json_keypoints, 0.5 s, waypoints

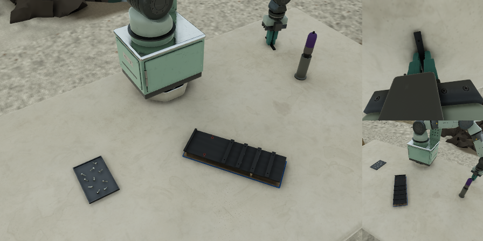R 13 555 13, 0 -1 -100, -37 -93 1, 11. Camera 944 -500 898, -59 36 -72, 53 85 -1
{"arm": {"points": [12.4, 556.2, 132.9, 18.4, 569.6, 12.9, 6.9, 541.1, 13.0]}}

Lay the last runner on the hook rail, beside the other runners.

{"arm": {"points": [14.9, 552.3, 140.9, 18.9, 561.1, 20.9, 11.1, 541.9, 21.0]}}
